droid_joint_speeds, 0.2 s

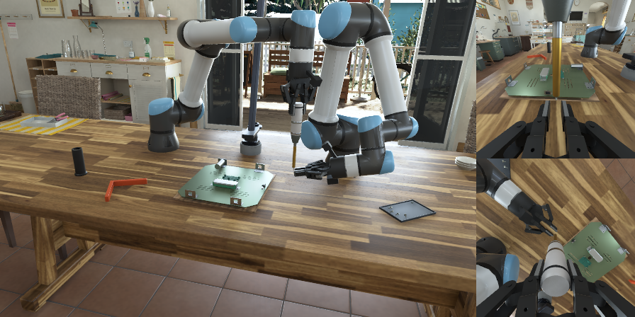R joints 54 32 55 86 90 12, 366 239 1072, 1 0 -100, 68 -73 0, 35. L joints -40 9 142 83 42 16, 370 270 847, 0 -97 -24, -100 0 -1, 17. Camera 1522 347 1338, -90 -24 -37, -26 96 1

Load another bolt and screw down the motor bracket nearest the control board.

[0.01, -0.28, 0.40, 0.12, 0.00, 0.01, 0.73, -0.17, -0.04, -0.14, -0.09, 0.25, -0.21, 0.95]
